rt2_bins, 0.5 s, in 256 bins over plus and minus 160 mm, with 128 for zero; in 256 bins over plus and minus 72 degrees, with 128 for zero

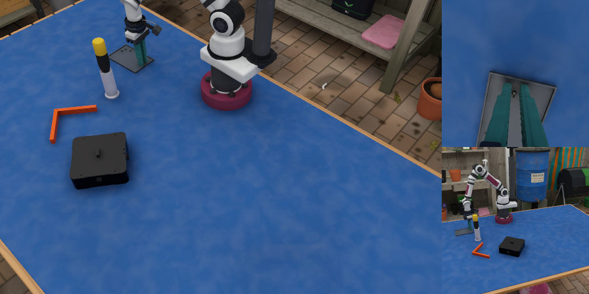R 89 -324 15, 0 0 -100, 97 22 0, 11. Camera 776 697 961, -47 -44 -77, -68 73 0

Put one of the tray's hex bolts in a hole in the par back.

0 128 128 132 128 128 128 254
